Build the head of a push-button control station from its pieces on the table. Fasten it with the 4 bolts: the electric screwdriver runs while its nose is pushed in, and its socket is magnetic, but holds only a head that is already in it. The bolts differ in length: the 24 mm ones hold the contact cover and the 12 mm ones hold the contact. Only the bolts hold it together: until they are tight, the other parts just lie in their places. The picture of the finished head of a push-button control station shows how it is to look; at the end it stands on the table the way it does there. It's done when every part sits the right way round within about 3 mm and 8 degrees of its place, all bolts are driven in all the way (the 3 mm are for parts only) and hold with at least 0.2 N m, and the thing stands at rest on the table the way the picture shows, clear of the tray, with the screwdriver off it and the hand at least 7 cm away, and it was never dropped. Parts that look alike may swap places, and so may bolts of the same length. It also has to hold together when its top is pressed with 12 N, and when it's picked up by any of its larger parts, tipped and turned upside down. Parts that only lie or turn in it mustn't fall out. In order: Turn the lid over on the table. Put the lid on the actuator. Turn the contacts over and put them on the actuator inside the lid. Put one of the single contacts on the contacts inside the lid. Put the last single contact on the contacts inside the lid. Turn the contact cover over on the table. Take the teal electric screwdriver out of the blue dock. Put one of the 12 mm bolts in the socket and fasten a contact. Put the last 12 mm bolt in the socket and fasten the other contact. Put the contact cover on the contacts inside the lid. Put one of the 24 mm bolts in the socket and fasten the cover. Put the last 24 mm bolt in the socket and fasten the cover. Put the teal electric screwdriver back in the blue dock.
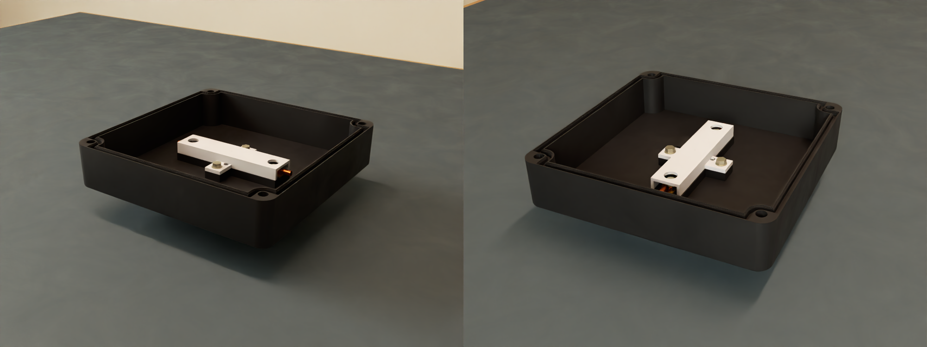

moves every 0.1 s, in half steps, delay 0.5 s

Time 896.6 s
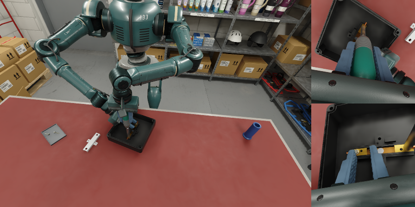C545 R484657365572568484477501403024e388579402 L475628347504600498400504508030e542572385

hold
hold
L501508498
L501502498
L501498498
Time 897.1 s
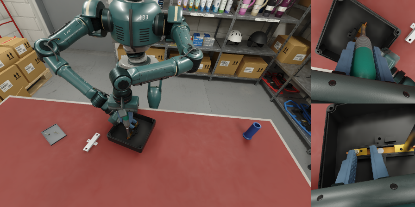C545 R484657365571568484477501403024e388579401 L475628347503600498400504508030e542572385

L501494498
L501492498
L501482498
L500468500
L501458498
L501446498
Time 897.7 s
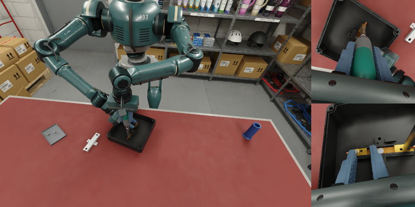C545 R484657365571568484477501403024e388579402 L475627347504600498400504508030e542572385

L502442496
L500452496
L499470497
L499488497
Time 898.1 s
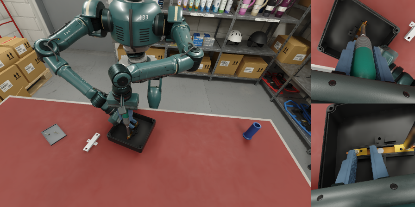C545 R484657365571568484477501403024e388579402 L475622348504600498400504508030e542569385

hold
hold
hold
hold
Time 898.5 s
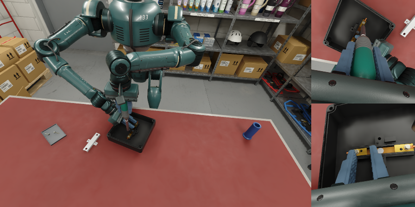C545 R484657365571568484477501403024e388579402 L475611347504600498400504508030e542564385

hold
hold
hold
hold
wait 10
